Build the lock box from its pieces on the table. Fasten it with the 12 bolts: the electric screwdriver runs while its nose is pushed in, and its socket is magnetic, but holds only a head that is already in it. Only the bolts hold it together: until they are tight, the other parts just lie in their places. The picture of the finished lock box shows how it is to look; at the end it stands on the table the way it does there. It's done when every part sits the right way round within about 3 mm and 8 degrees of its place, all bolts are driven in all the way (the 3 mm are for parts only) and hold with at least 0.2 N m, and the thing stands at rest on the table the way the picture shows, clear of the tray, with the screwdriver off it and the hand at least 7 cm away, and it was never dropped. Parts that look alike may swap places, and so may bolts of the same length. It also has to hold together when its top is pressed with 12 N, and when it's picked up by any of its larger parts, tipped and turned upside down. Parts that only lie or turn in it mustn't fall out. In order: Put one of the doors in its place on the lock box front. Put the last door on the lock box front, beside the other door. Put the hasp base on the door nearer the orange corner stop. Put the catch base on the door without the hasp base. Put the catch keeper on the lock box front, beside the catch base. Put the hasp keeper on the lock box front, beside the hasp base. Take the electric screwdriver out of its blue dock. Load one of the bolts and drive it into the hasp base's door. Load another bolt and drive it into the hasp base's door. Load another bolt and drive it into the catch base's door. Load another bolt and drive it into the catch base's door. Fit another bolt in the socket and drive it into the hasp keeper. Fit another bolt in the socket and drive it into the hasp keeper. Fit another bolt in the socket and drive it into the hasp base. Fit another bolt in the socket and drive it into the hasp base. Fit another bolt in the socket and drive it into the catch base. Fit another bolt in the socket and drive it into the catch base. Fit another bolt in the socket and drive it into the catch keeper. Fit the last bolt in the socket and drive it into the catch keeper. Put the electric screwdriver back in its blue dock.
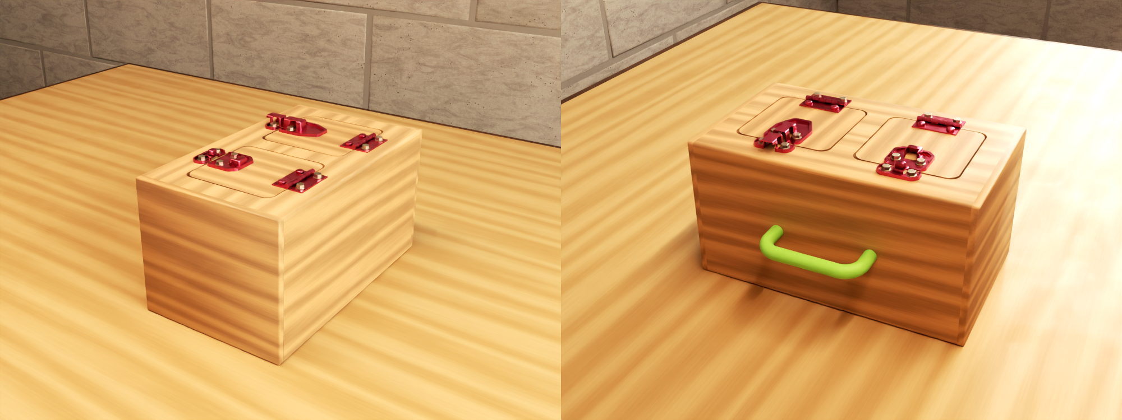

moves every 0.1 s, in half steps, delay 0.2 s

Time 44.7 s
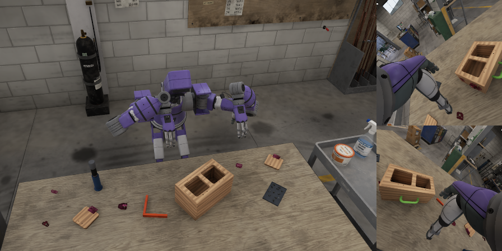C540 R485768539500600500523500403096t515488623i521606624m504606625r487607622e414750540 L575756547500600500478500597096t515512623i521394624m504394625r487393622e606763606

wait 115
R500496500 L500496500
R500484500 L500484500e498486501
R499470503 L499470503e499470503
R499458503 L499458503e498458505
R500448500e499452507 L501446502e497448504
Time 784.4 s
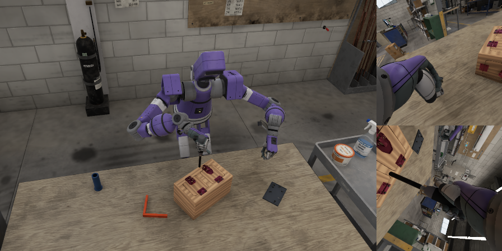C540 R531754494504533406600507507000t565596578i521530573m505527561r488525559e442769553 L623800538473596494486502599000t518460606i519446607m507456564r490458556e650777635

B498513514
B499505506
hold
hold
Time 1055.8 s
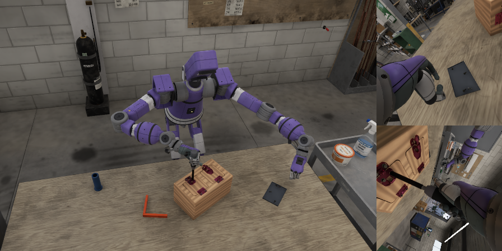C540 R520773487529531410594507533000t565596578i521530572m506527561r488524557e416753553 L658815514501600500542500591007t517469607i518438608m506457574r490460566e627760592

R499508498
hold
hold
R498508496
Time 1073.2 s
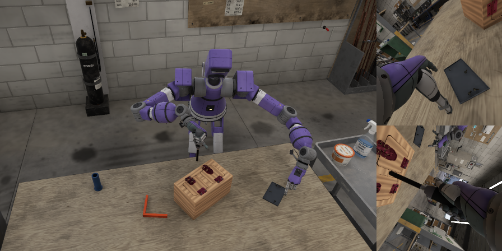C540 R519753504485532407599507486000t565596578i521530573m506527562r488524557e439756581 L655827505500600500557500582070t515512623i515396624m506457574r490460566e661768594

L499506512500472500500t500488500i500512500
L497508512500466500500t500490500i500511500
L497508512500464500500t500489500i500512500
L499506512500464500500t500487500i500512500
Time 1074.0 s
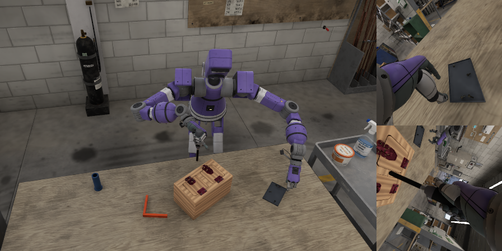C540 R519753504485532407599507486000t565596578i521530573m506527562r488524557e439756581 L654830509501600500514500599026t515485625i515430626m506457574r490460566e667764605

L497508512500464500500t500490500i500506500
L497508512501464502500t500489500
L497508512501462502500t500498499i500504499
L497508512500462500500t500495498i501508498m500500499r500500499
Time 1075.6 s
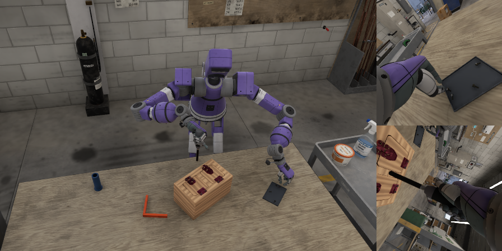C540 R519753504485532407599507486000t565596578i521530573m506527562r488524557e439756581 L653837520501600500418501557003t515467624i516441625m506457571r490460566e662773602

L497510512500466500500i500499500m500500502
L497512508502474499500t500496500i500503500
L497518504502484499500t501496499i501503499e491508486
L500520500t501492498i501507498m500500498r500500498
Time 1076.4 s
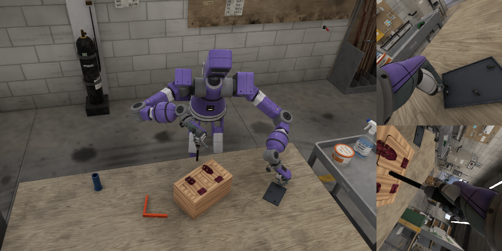C540 R519753504485532407599507486000t565596578i521530573m506527562r488524557e439756581 L651842521501600500405501532000t515459622i517448623m507457571r490460563e657779597

L493504481m500500497
L494500483m500500497r500500497
L496492486m500500497
L497484493m500500497r500499497
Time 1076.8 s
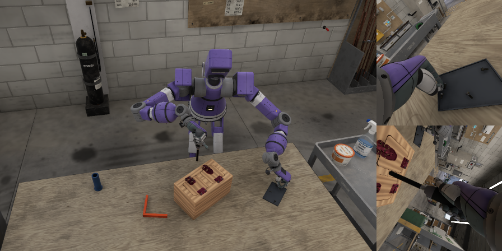C540 R519753504485532407599507486000t565596578i521530573m506527562r488524557e439756581 L650843517501600500405500532000t515459622i517448623m507456568r490460560e654780594

L499480498m500500497
L501482502m500500497r500499498
Lm500499498r500499499
Lr500499499
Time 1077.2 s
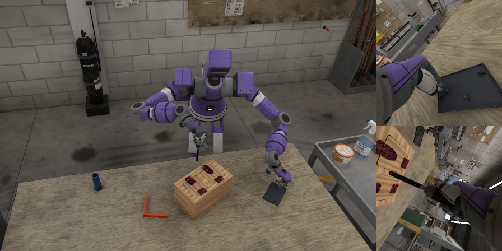C540 R519753504485532407599507486000t565596578i521530573m506527562r488524557e439756581 L650839516501600500405501532000t515459622i517448623m507456564r490459557e655779594

Lm500499499r500499499
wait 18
L496498500
L478498495500496500500
L456498490500492500500
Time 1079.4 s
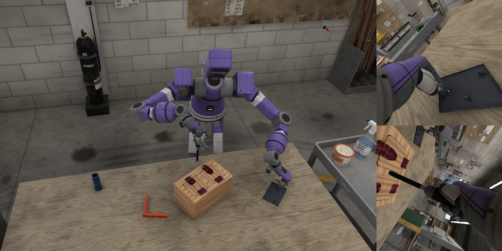C540 R519753504485532407599507486000t565596578i521530573m506527562r488524557e439756581 L650839516501600500405501532000t515459622i517448623m507455563r490457556e655779594

L434500487500488500500
L430504486500488500500
L452512491500492500500
L478518495500496500500
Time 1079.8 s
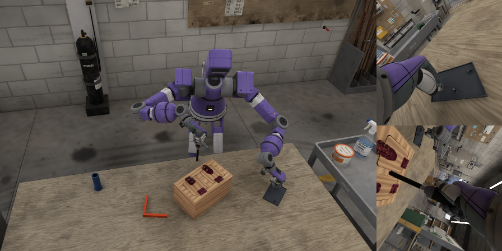C540 R519753504485532407599507486000t565596578i521530573m506527562r488524557e439756581 L637839513500600500403500525000t515459622i517448623m507455563r490457556e647783587

L495520494
L499516489
L504508485
L505502482
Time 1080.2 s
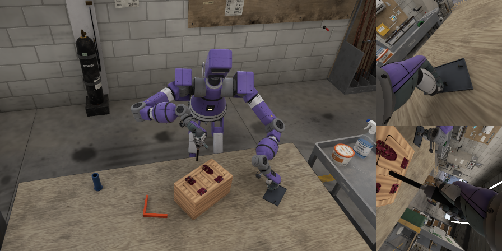C540 R519753504485532407599507486000t565596578i521530573m506527562r488524557e439756581 L635843512500600500403500523000t515459622i517448623m507455563r490457556e644785585

L506500480e491492486
L504498480
L502490486
L502484490
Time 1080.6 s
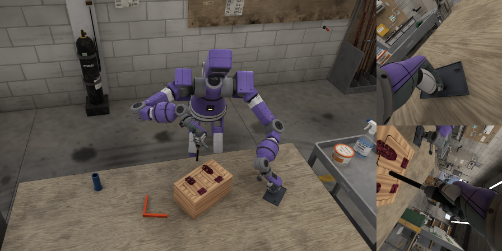C540 R519753504485532407599507486000t565596578i521530573m506527562r488524557e439756581 L636843508500600500403500523000t515459622i517448623m507455563r490457556e642784582

L501482497
L501482502
hold
L500496500
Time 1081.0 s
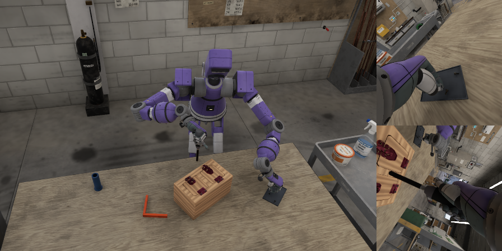C540 R519753504485532407599507486000t565596578i521530573m506527562r488524557e439756581 L636839507501600500403500523000t515459622i517448623m507455563r490457556e642783582

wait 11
Lt501492497i501507497
L502496504500504500500t502482492i503517492m500500501r500500501
L506492508500508500500t504472485i506527484
L512486516500514500500t504472485
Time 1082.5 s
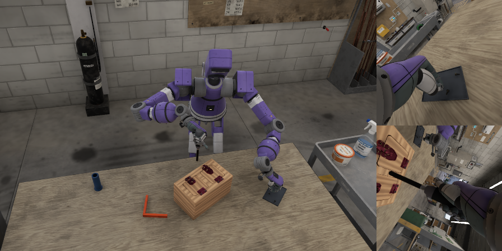C540 R519753504485532407599507486000t565596578i521530573m506527562r488524557e439756581 L636839507501600500403500524000t515458622i517448623m507455563r490457556e643783582

L515482524500520500500
L521476530500528500500t505474487i505525486m500500499r500500499
L525470535500534500500t505476488i505523487
L526468537500536500500t505479490i504521489
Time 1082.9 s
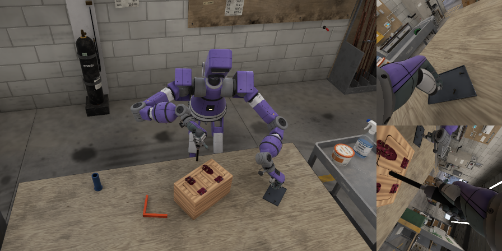C540 R519753504485532407599507486000t565596578i521530573m506527562r488524557e439756581 L639835511501600500408501538000t513456622i517449623m507455563r490457557e651780589

L526466537500536500500t505482492i504519491
L522470534501532502500t504484493i503517492
L520476528501526502500t504485494i503516493e537456542
L514482520501518502500t501505502i499496502m499501508r500502507
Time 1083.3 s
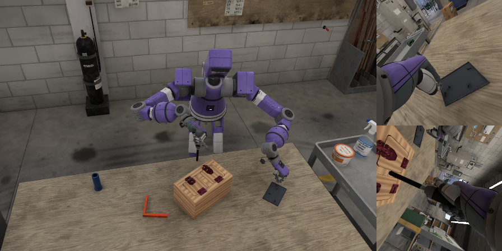C540 R519753504485532407599507486000t565596578i521530573m506527562r488524557e439756581 L644828519501600500421501561000t514457622i517448624m507455563r490457556e662772601

L509488514500512500500
hold
L501498502r500501505
Lm500500502
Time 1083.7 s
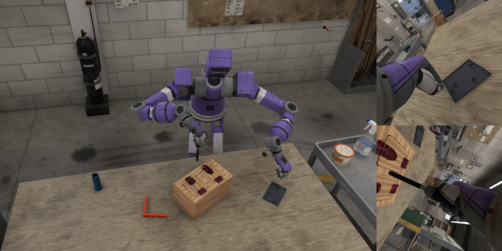C540 R519753504485532407599507486000t565596578i521530573m506527562r488524557e439756581 L646825522501600500427501569000t515461624i516445625m506456570r490459562e666767605

Lm500500502
Lm500500502
Lm500500502
Lt500505501i499493501
Lt499519503i498478503
Lt500536502i498462501
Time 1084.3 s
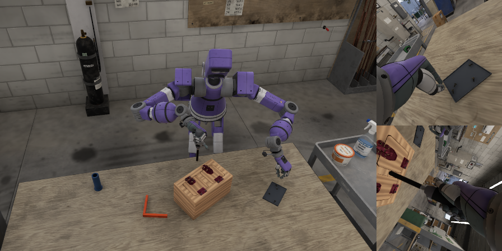C540 R519753504485532407599507486000t565596578i521530573m506527562r488524557e439756581 L646825522501600500427501569000t515462624i516444626m506456573r490460566e666767605

Lt500543499i499458497m500500501
Lt501534496i501470495
hold
hold
